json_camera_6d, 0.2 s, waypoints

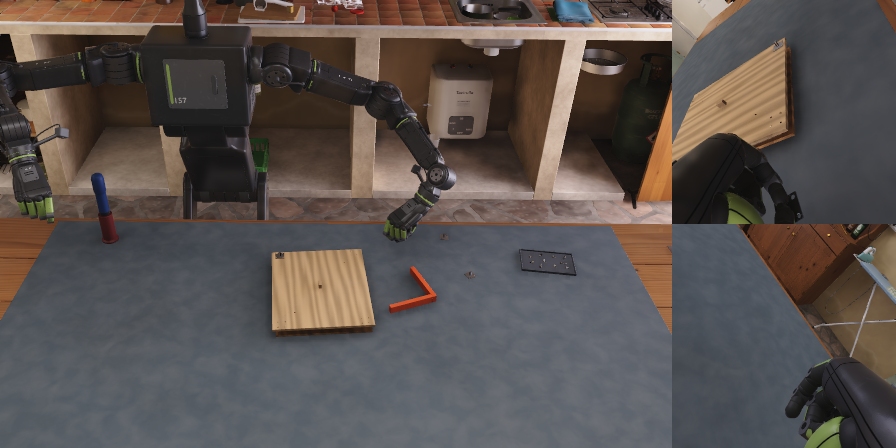R -685 -13 1648, 1 83 56, 50 48 -72, 16, tips 17 25 107, 17 68 108, 7 44 74, -10 40 66, -21 39 59. L 178 47 1960, -3 82 57, 91 -21 36, 0, tips 18 -38 106, 19 -56 107, 7 -44 65, -10 -42 58, -21 -41 53. Base. Camera 1201, 1 -82 -57
{"right": {"position": [-0.685, -0.013, 1.648], "rotation": [0.868, -0.281, 0.409, 0.496, 0.481, -0.722], "gripper": 0.016, "thumb": [0.017, 0.025, 0.107], "index": [0.017, 0.068, 0.108], "middle": [0.007, 0.044, 0.074], "ring": [-0.010, 0.040, 0.066], "little": [-0.021, 0.039, 0.059]}, "left": {"position": [0.178, 0.047, 1.960], "rotation": [-0.413, -0.529, 0.741, 0.910, -0.209, 0.358], "gripper": 0.000, "thumb": [0.018, -0.038, 0.106], "index": [0.019, -0.056, 0.107], "middle": [0.007, -0.044, 0.065], "ring": [-0.010, -0.042, 0.058], "little": [-0.021, -0.041, 0.053]}, "base": [0.000, 0.000, 0.000]}

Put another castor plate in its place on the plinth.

{"right": {"position": [-0.684, -0.013, 1.648], "rotation": [0.868, -0.280, 0.410, 0.497, 0.482, -0.722], "gripper": 0.017, "thumb": [0.017, 0.025, 0.107], "index": [0.017, 0.069, 0.107], "middle": [0.007, 0.044, 0.074], "ring": [-0.010, 0.040, 0.066], "little": [-0.021, 0.039, 0.059]}, "left": {"position": [0.179, 0.047, 1.960], "rotation": [-0.412, -0.530, 0.741, 0.910, -0.208, 0.358], "gripper": 0.000, "thumb": [0.018, -0.041, 0.105], "index": [0.020, -0.053, 0.105], "middle": [0.007, -0.044, 0.065], "ring": [-0.010, -0.042, 0.058], "little": [-0.021, -0.041, 0.053]}, "base": [0.021, 0.053, 0.000]}
